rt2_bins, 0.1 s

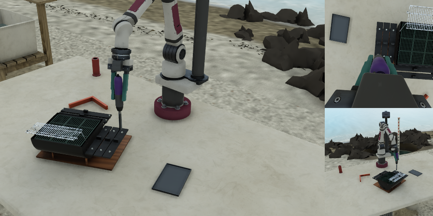R 377 45 236, 24 11 -97, 43 -90 0, 29. Camera 1177 902 839, -68 -55 -49, -64 77 1

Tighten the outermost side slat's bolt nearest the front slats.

0 128 128 128 128 128 128 255
